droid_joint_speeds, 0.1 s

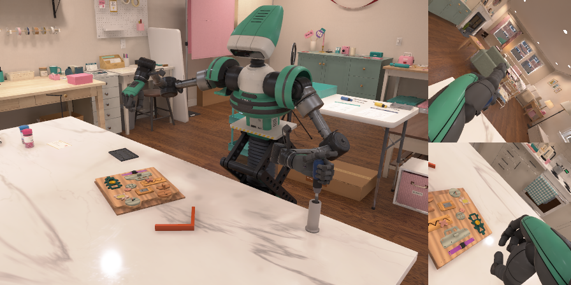R joints 61 60 -30 109 65 -86 22, 541 -286 276, 0 0 -100, 98 19 0, 3, tips 17 34 106, 18 60 108, 6 43 74, -10 40 66, -21 39 60. L joints 8 46 -2 108 136 93 -10, 480 575 237, 76 66 0, 66 -76 0, 0, tips 64 -95 80, 22 -50 83, 5 -49 83, -12 -49 82, -30 -57 81. Torso joints 230. Base. Camera 1493 1051 713, -70 -63 -34, -68 74 2

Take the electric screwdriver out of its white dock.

[0.00, 0.00, 0.00, 0.01, 0.00, 0.00, 0.00, 0.97, 0.000, 0.000, 0.000, 0.000, 0.000, 0.000, 0.000, 0.000, 0.000, 0.000, 0.000, 0.000, 0.000, 0.000, 0.000, 0.16, 0.08, 0.20, 0.25, 0.16, 0.10, -0.44, 1.00, 0.000, 0.000, 0.000, 0.000, 0.000, 0.000, 0.000, 0.011, -0.011, 0.000, 0.000, 0.000, 0.000, 0.000, 0.000, 0.000, 0.000, 0.000, 0.00]
